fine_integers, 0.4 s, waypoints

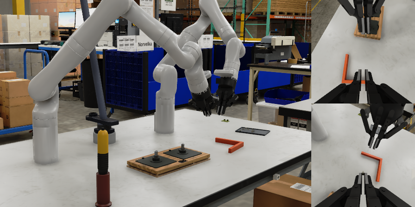R 407 213 932, -18 61 -77, 87 46 16, 5. L 384 343 918, 14 -52 -84, -98 -20 -4, 8. Camera 1469 -1156 1275, -69 70 -18, 71 71 1
40686,21342,93215,-12642,-22441,-6455,477,38387,34338,91779,21097,-17424,6616,800

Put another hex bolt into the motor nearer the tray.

40509,19255,92325,-6390,-26827,-7340,0,38030,41510,89780,20483,-19954,5543,900
